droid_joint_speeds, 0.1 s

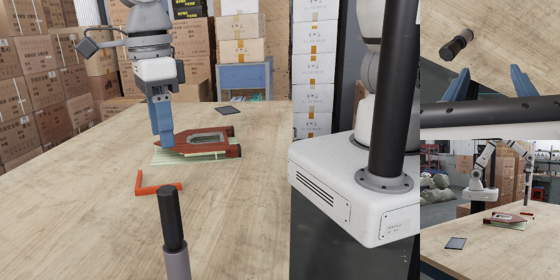R joints -94 22 103 0 56 0, 24 505 271, 0 -1 -100, 100 7 0, 62. Torso joints 503. Base. Camera -454 553 427, 91 -24 -34, -28 -96 -8

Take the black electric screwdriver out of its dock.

[0.14, -0.01, 0.03, 0.05, -0.04, -0.06, 0.43, 0.000, -0.005, 0.001, 0.40]
